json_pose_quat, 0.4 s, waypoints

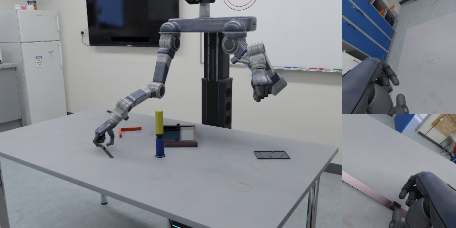R 648 -218 13, 5 -3 -100, 87 -48 6, 11, tips 17 29 107, 18 66 108, 6 44 74, -10 41 66, -21 39 60. L 420 491 281, 0 0 -100, -82 -58 0, 8, tips 17 -30 107, 18 -64 107, 6 -44 74, -10 -40 66, -22 -39 59. Base. Camera 1801 1063 602, -78 -58 -24, -59 81 -2
{"right": {"position": [0.648, -0.218, 0.013], "rotation": [0.024, 0.861, 0.508, 0.015], "gripper": 0.011, "thumb": [0.017, 0.029, 0.107], "index": [0.018, 0.066, 0.108], "middle": [0.006, 0.044, 0.074], "ring": [-0.010, 0.041, 0.066], "little": [-0.021, 0.039, 0.060]}, "left": {"position": [0.420, 0.491, 0.281], "rotation": [0.002, -0.888, 0.460, 0.001], "gripper": 0.008, "thumb": [0.017, -0.030, 0.107], "index": [0.018, -0.064, 0.107], "middle": [0.006, -0.044, 0.074], "ring": [-0.010, -0.040, 0.066], "little": [-0.022, -0.039, 0.059]}, "base": [0.000, 0.000, 0.000]}

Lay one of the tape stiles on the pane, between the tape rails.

{"right": {"position": [0.649, -0.219, -0.001], "rotation": [0.025, 0.861, 0.508, 0.016], "thumb": [0.017, 0.028, 0.106], "middle": [0.006, 0.043, 0.074], "little": [-0.021, 0.039, 0.059]}, "left": {"thumb": [0.017, -0.031, 0.106], "ring": [-0.010, -0.040, 0.065]}}
